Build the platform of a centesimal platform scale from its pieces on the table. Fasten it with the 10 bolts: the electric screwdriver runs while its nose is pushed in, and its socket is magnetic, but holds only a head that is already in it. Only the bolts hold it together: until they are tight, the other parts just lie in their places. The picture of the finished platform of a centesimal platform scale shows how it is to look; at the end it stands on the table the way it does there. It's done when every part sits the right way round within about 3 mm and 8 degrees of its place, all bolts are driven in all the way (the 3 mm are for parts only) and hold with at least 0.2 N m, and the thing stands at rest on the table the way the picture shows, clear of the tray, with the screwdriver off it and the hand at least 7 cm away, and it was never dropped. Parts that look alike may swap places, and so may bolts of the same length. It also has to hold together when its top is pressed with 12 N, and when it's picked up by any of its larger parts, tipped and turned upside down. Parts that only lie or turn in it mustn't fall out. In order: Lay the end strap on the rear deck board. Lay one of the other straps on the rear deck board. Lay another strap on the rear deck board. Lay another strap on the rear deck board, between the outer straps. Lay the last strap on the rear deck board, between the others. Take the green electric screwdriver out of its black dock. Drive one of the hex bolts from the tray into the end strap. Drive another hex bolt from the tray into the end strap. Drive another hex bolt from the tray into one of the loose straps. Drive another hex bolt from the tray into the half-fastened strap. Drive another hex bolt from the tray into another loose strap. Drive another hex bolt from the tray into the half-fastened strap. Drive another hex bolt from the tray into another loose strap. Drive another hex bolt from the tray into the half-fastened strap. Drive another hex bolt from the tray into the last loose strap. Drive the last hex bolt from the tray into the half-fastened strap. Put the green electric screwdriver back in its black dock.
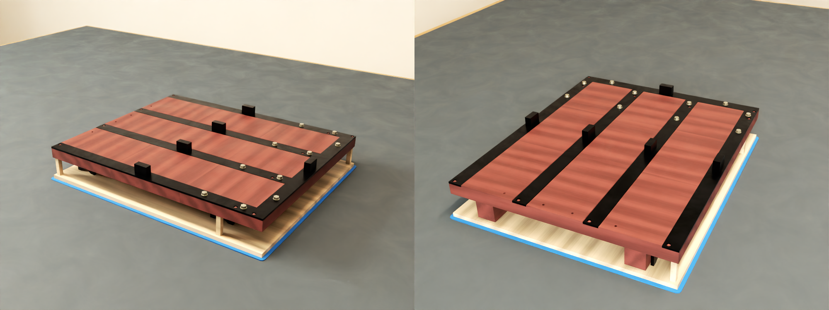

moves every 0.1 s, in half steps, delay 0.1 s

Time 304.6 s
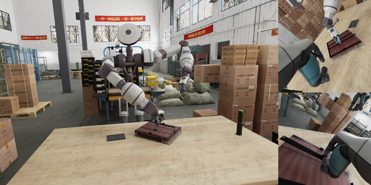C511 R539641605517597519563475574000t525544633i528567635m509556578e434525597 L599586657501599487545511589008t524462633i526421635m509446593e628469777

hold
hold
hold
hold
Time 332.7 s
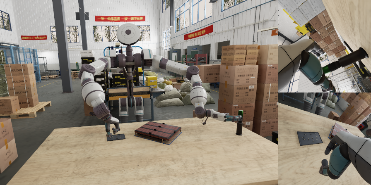C511 R447635541500600501553499585009t524537634i526579636m509554592e392525599 L682620582599500513488508599119t522514652i530371653m506370655e629540684

hold
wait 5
L511500501
L526502504
L543502505502500499500
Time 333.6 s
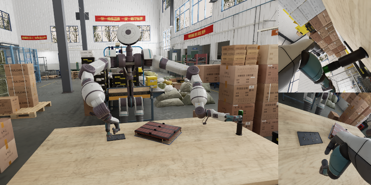C511 R447635541500600501553499585009t524537634i526579636m509554592e392525599 L683620583599500513487508599119t522514652i530371653m506370655e629540684

L551502505
L557500506
L558498508e502494501
L558498508
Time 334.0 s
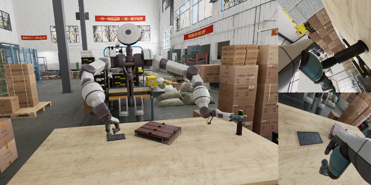C511 R447635541500600501553499585009t524537634i526579636m509554592e392525599 L694621584599499513487507599119t522514652i530371653m506370655e629541685

L555496504
L551500505
L543502505
L536502505
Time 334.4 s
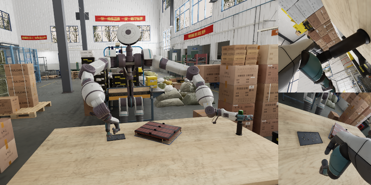C511 R447635541500600501553499585009t524537634i526579636m509554592e392525599 L706620585599499513487507599119t522514652i530371653m506370655e629541685

L530502505
L528500505
L524500504
L518498504
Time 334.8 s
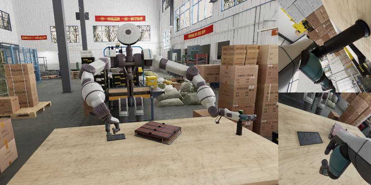C511 R447635541500600501553499585009t524537634i526579636m509554592e392525599 L712621586599500513487507599119t522514652i530371653m506370655e629542685

hold
hold
hold
hold
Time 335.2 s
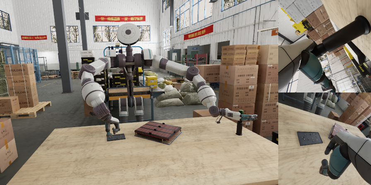C511 R447635541500600501553499585009t524537634i526579636m509554592e392525599 L714621586599500513488507599119t522514652i530371653m506370655e629542685

hold
Lt502494502i500513503m500504500
Lt510473505i500549498m500528497
Lt517440498i500578467m501571469
Lt520427483i500564431m501572441
Lt513440476i500527430m501547433
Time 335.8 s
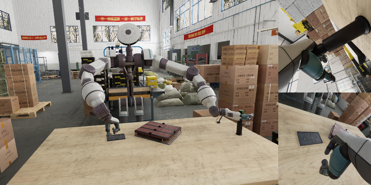C511 R447635541500600501553499585009t524537634i526579636m509554592e392525599 L714620586599500513488507599024t534474656i530438638m507422640e629542685

Lt506461476i500498462m501513455
Lt503484487i500495485m500502485
Lt501492492i500495491m500500496
Lt502492494i500495490m500500495
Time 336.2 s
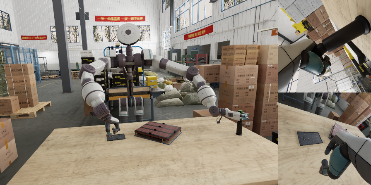C511 R447635541500600501553499585009t524537634i526579636m509554592e392525599 L714620586599500512488507599000t544430634i530451588m508450587e629542685

Lt501496498i500495490m500500494
L498492499t501497498i501494490m500500493
L498480501t500496497i501494489m500499493
L498470499m500499492e513474511
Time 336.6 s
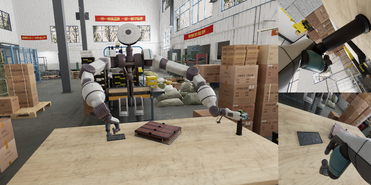C511 R447635541500600501553499585009t524537634i526579636m509554592e392525599 L714620586599499512488507599000t547426630i530451585m507452584e629542685

R498500501 L500460500i500493489m500498492
L500450500i500492489
L503436503i500491489m500497492
L501430502m500496492
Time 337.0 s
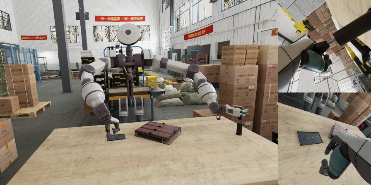C511 R447635541500600501553499585009t524537634i526579636m509554592e391525599 L714611586599499512488507599000t547426629i529452583m507453582e632536688

L501428504e521456532
L501428502m500495493
L500432500
L499448498m500494492
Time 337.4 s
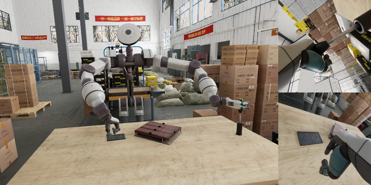C511 R447635541500600501553499585009t524537634i526579636m509554592e392525599 L714596587599499512488507599000t547426629i529452583m507453582e637527695

L500464500
L500482500m501493492
hold
Lm500492492
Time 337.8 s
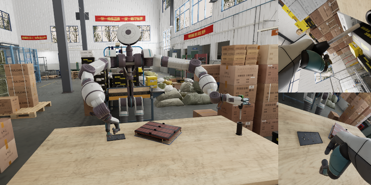C511 R447635541500600501553499585009t524537634i526579636m509554592e392525599 L714589587599499512488507599000t547426629i529452583m508452582e638524699

Li501491490
hold
Lm500492491
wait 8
Li502490491m501491491
hold
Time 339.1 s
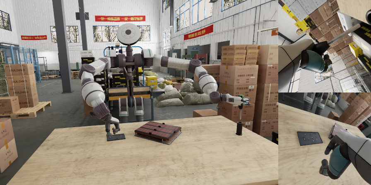C511 R447635541500600501553499585009t524537634i526579636m509554592e392525599 L714589587599499513488507599000t547426629i529452583m507452582e638524698

hold
hold
Lt499496498
Li500490490
hold
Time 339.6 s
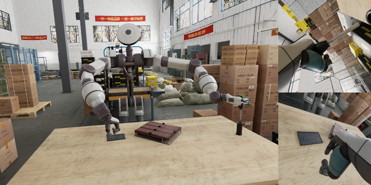C511 R447635541500600501553499585009t524537634i526579636m509554592e392525599 L714589587599499513488507599000t547425629i530451583m508452582e638524698

hold
Lm500492491
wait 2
Lm499492491
hold
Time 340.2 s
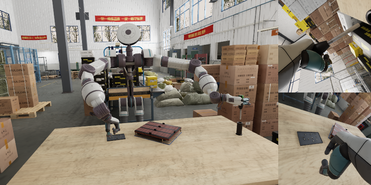C511 R447635541500600501553499585009t524537634i526579636m509554592e392525599 L714589587599499513488507599000t547425629i529451583m508452582e638524698

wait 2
Li501491490
hold
Lm501492491
Rt503506500i500505504
Rt509520499i501522513m499499497
Rt518541492i508542516m499498493
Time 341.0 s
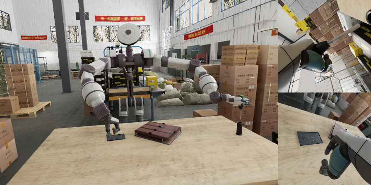C511 R447635541500600501553499585009t525538634i526580636m509554592e392525599 L714589587599499513488507599000t547425629i529451583m508451582e638524698

Rt517547486i511543510m499498492
Rt510535487i509533501m499498493
Rt504521490i508514498m500498494
Rt502511494i505507498m500498496
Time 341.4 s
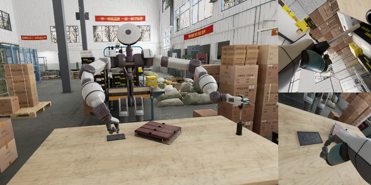C511 R447635541500600501553499585000t543585623i535627652m508552584e391525599 L714589587599499513488507599000t547425629i529451583m508451582e638524698

Rt501506495i503504499
Rt500503498
Rt500501499
Li501491489
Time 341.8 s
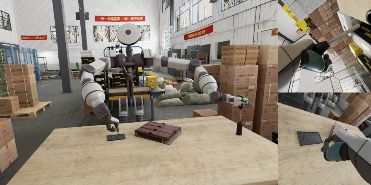C511 R447635541500600501553499585000t544595617i540636650m508550580e391525599 L714589587599499513488507599000t547425629i529451583m508451582e638524698

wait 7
Li502491489
hold
hold
hold
Lm499491491
Li501491490
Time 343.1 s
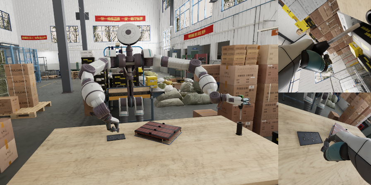C511 R447635541500600501553499585000t544595617i540636650m508550580e392525599 L714589587599499513488507599000t547425629i530452582m508452582e638524698

hold
hold
hold
Li501491490
hold
Lm500491491
hold
hold
Lm501491491
hold
hold
Li500491490
hold
hold
hold
hold
hold
hold
Li501491490
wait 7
Li502491490
Lm500492491
hold
hold
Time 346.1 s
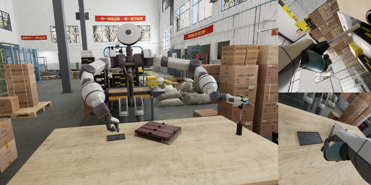C511 R447635541500600501553499585000t544595617i540636650m508550580e392525599 L714589587599499513488507599000t547425629i530451583m508451582e638524698

hold
Li501491490
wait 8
Li500491490
hold
hold
Lm500491492
hold
Li501491490
hold
hold
Lm500492491
hold
hold
hold
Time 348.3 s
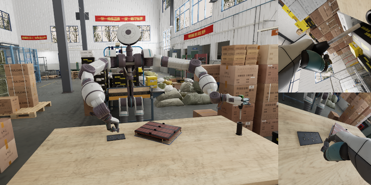C511 R447635541500600501553499585000t544595617i540636650m508550580e392525599 L714589587599499513488507599000t547425629i530451583m507451582e638524698

hold
Li502491490
hold
hold
hold
hold
hold
hold
hold
Li501491490
hold
Lm501492491
hold
hold
hold
hold
hold
Lm500492491
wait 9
Li500491490
hold
hold
hold
hold
Li501491490
hold
hold
hold
hold
hold
hold
Li502491490
hold
hold
hold
hold
hold
hold
hold
hold
Li501490490m500491492
hold
hold
hold
hold
hold
L500490500
L501474502
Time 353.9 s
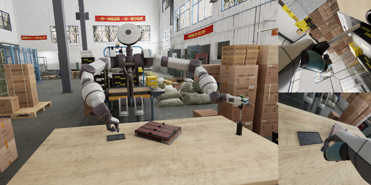C511 R447635541500600501553499585000t544595617i540636650m508550580e392525599 L714589587599499513488507599000t547425629i530451583m508451582e638524698

L491466490501504504500
L472470470505512505500m500492491
L447484446509520504500e500484494
L430496429513526501500
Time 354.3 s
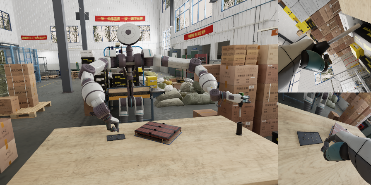C511 R447635541500600501553499585000t544595617i540636650m508550580e392525599 L712584584600500509491505599000t547425629i530451582m508451582e639522701

L417506420515530500500
L411516420515532502500
L407516423515532502500e493496473
L405512428515534500500
